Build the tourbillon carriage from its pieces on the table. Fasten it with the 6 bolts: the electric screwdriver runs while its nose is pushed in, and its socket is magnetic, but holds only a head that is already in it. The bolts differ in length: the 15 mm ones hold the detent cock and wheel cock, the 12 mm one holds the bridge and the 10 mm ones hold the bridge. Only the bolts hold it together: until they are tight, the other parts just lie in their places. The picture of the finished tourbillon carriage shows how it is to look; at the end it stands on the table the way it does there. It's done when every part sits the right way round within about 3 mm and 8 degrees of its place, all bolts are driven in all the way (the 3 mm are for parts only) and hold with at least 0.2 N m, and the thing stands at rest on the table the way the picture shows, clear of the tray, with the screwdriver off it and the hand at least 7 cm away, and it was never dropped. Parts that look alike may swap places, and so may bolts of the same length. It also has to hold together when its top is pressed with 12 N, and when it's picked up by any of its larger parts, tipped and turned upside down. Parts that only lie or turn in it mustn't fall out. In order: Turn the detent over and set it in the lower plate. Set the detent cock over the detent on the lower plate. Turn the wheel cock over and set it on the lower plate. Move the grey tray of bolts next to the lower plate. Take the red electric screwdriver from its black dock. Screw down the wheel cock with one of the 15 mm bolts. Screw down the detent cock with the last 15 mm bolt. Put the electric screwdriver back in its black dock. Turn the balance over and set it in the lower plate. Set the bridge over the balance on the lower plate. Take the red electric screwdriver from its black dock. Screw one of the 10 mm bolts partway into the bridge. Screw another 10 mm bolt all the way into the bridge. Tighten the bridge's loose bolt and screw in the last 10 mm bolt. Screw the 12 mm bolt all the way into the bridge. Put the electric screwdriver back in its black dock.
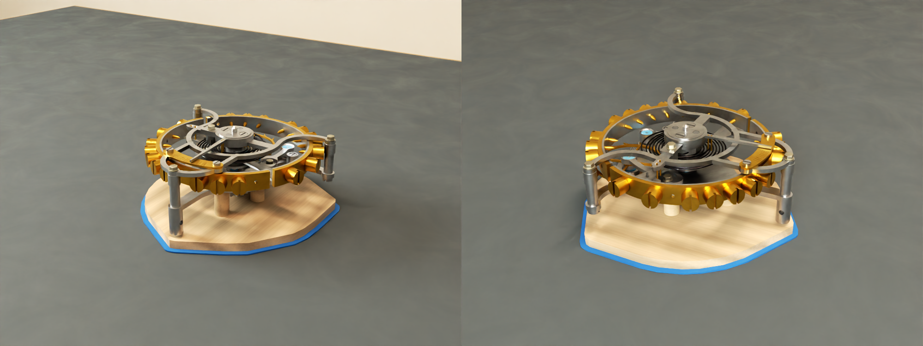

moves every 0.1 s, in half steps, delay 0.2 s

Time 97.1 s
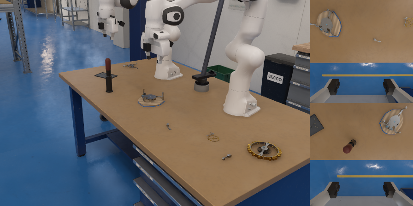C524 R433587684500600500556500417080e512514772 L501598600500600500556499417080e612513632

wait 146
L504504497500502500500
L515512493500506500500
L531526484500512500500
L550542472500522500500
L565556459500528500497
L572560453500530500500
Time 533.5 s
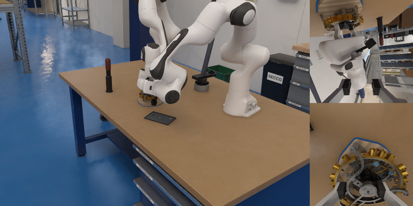C524 R498664658497600500427498568053e492531739 L500632622468509594406481470038e588533591

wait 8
R502504500
R504502499
R504502501
R503502504
R500502502
R498502502
R496502501
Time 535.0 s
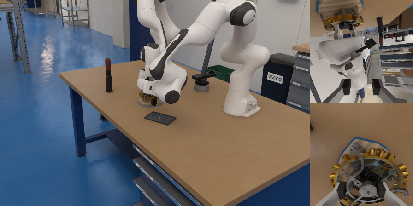C524 R498664658497600500427498568053e492531739 L500632621468509594406481470038e588533591

R496502499
R497502496
R501502496
R504502497
R506502499
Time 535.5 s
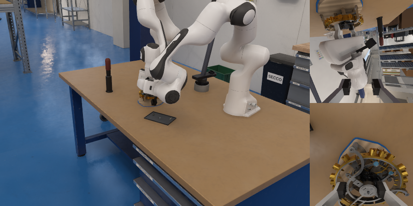C524 R498664658498600500427498568053e492531739 L500632622468509594406481470038e588533591

R506502501
R505502503
hold
R502502500
R500504498
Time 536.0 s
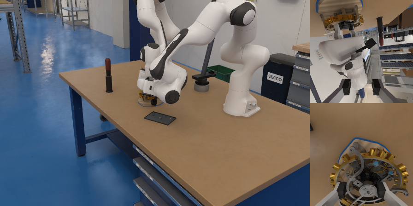C524 R498664658497600500427498568053e492531739 L500632621468509594406481470038e588533591

hold
hold
R500504500
hold
hold
hold
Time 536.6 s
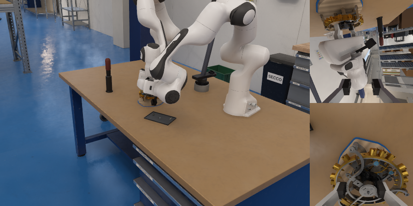C524 R498664658498600500427498568053e492531739 L500632621468509594406481470038e588533591

Re482508502
hold
hold
hold
hold
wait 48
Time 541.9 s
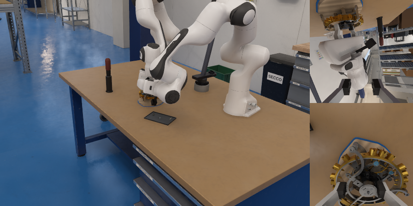C524 R498664658498600500427498568053e490532739 L500632621468509594406481470038e588533591

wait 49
R500502500
R500498500
R500496500
R500494500
hold
hold
hold
hold
hold
hold
hold
hold
hold
hold
hold
hold
hold
hold
hold
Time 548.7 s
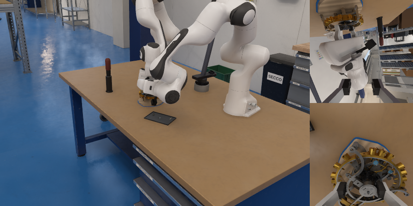C524 R498663658498600500427498568053e490531740 L500632621468509594406481470038e588533591

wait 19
R500500498498502498500
R500500498495504497500
R500502500
hold
R500504500
R500504500
R500504500
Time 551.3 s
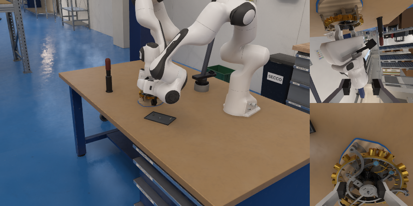C524 R498663658499600498428501569053e490531740 L500632621468509594406481470038e588533591

hold
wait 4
Re488506500
hold
hold
hold
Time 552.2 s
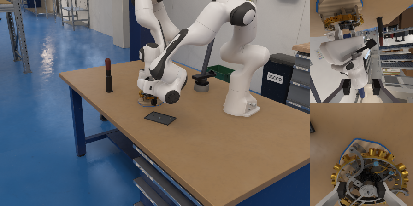C524 R498663657499600498428500569053e489532740 L500632622468509594406481470038e588533591

hold
hold
hold
hold
hold
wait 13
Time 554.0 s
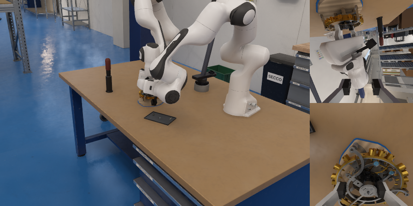C524 R498663657499600498428501569053e489532740 L500632621468509594406481470038e588533591

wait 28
R500500502
R500498502
hold
hold
R500500500
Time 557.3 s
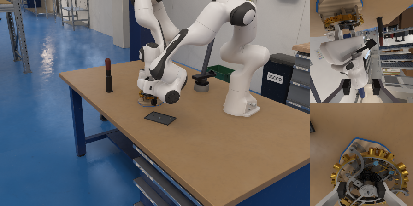C524 R498663658499600498428501569053e489532740 L500632621468509594406481470038e588533591

hold
R500502502
R500502500
R500504500
hold
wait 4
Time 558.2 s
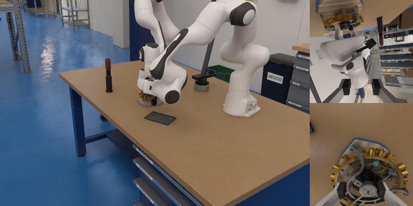C524 R498664658499600498428500569053e488532740 L500632621468509594406481470038e588533591

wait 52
R500502500
hold
R498502500
hold
hold
R498504502
hold
hold
hold
hold
hold
hold
Re488506500
hold
hold
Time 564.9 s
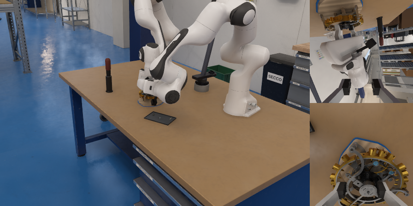C524 R498664658499600498428501569053e488532740 L500632621468509594406481470038e588533591

hold
hold
hold
hold
hold
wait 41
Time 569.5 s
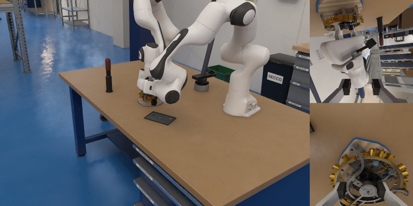C524 R498664658499600498428501569053e487532741 L500632621468509594406481470038e588533591

hold
R498502500
hold
R498500500
hold
R496500501
hold
R496502501
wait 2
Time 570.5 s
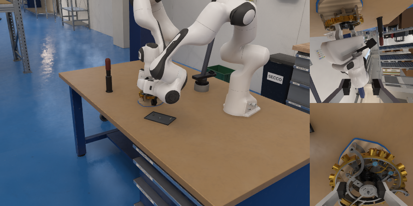C524 R498664658499600498428501569053e487532741 L500632621468509594406481470038e588533591

R500502500
hold
hold
hold
hold
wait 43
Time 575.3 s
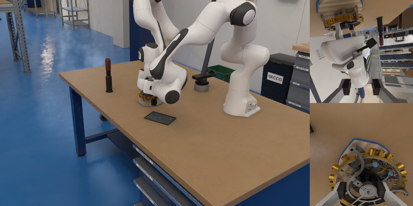C524 R498664658499600498428501569053e487532741 L500632621468509594406481470038e588533591

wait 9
R500500500
R502500500500500500514
R502500500500500500506
hold
hold
hold
hold
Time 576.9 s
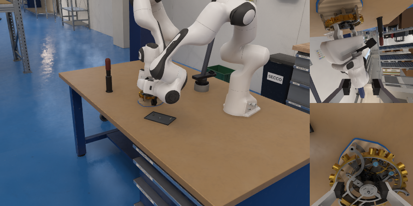C524 R498664658499600498428501569059e487532740 L500632621468509594406481470038e588533591

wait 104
R500492500 L503500493
R500478498 L506498480
R498460498 L513500463494500501503
R498442500 L520506447484500501500
R483430509500506500500 L524520446464504503494
R460422522500514500500 L521542461438508506500
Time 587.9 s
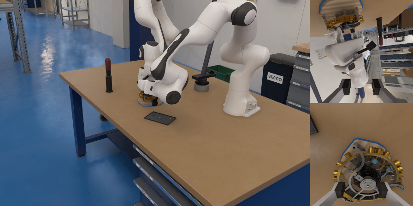C524 R498658658499600498428501570059e490528745 L502632616468511594407479471041e590532591

R436424537502522500500 L517556482418514506489
R428430547502526498500 L516564489407520504500
R425434552502530498500 L517564491407524502495
R421436552502530498500 L517564493406528498500
R422440550502528500500 L517560493409530493495
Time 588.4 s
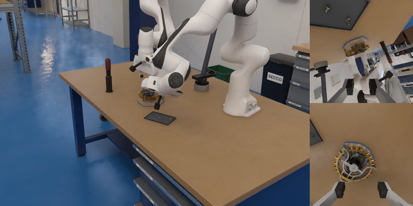C524 R485639665499600497440501580059e505517760 L507644608476563574406465500023e591523606

R426446547502528500500 L513554493418532490500
R429452545502526500503 L511552494427530490497e465506540
R423456546502528500500 L510556498439528490500
R418458549502530500500 L508560500449524490500
R411460554502532500495 L506556501468514494500
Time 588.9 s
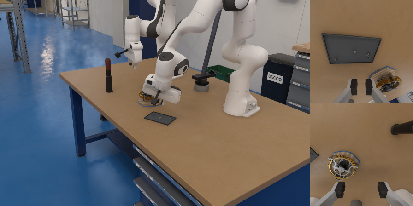C524 R465625678499600498462502592062e521515766 L511659605495598518411487544015e585523617

R409464557502534500493e502500502 L503544504
R409470557502534500500 L502526502
R409472555502534500495
R413478554502532500500
R422486548500528500500
